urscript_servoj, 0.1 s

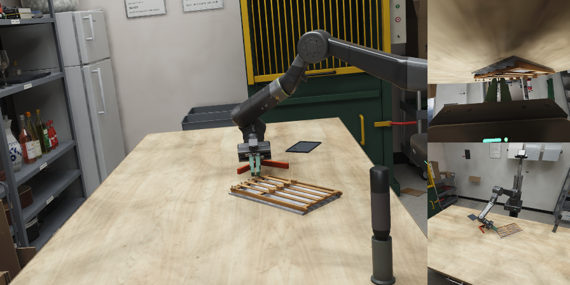R joints 20 79 41 55 91 54, 677 -73 804, -1 88 -48, -100 0 1, 6. Torso joints 478. Base. Camera 612 1558 1312, 11 -97 -24, -99 -9 -11
servoj([0.3526, 1.3863, 0.7212, 0.9541, 1.5854, 0.9436])
rq_move(240)
set_torso([0.478])
set_base([0.000, 0.000, 0.0000])

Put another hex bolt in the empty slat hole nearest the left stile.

servoj([0.3520, 1.3899, 0.7197, 0.9533, 1.5830, 0.9421])
rq_move(243)
